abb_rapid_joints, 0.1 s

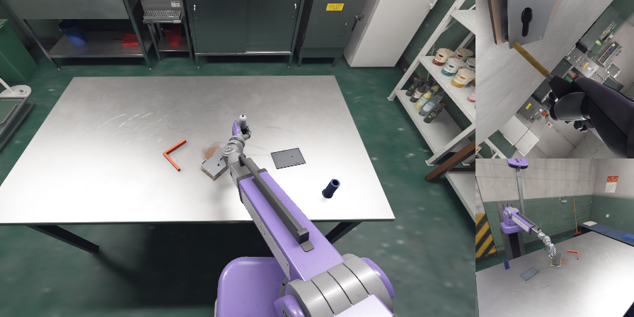R joints -24 67 68 -100 -36 17, 720 120 151, 63 -77 -13, 75 64 -19, 0, tips 37 66 101, 19 31 73, 5 29 74, -9 26 69, -20 27 69. Torso joints 685. Base. Head 1 55. Camera 27 173 894, 57 1 -82, 2 -100 0
MoveAbsJ [-23.8,67.3,68.4,-100.1,-36.3,16.7], vmax, fine, tool0;
g_MoveTo 0.0;
Set_thumb [36.7,65.5,101.0];
Set_index [19.2,31.4,73.3];
Set_middle [5.5,28.6,74.3];
Set_ring [-8.6,25.9,68.6];
Set_little [-20.1,27.3,68.9];
Set_torso [685.0];
Set_base [0.0,0.0,0.0];
Set_head [1.0,55.0];

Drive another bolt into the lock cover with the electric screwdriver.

MoveAbsJ [-23.8,66.6,71.3,-102.8,-37.3,18.4], vmax, fine, tool0;
Set_thumb [34.7,70.4,99.1];
Set_index [19.9,29.5,64.4];
Set_middle [5.5,28.5,74.2];
Set_ring [-9.2,28.0,51.6];
Set_little [-16.3,27.2,50.9];
Set_head [0.9,55.0];
